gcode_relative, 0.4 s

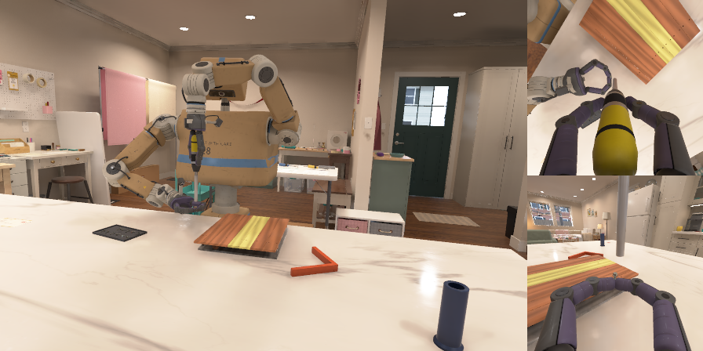R 392 41 91, 60 80 -3, 80 -60 -1, 0, tips 0 -7 129, 0 6 130. L 401 43 258, 1 0 -100, 71 71 1, 25, tips 0 21 145, 0 -20 146. Base. Camera 1327 491 378, -96 -23 -16, -24 97 4

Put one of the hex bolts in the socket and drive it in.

T1 G91 G1 X-0.4 Y6.9 Z8.1 A-0.1 B0.0 C-6.4 S0.0
T2 G91 G1 X0.0 Y0.0 Z0.0 A0.0 B0.0 C0.0 S10.0
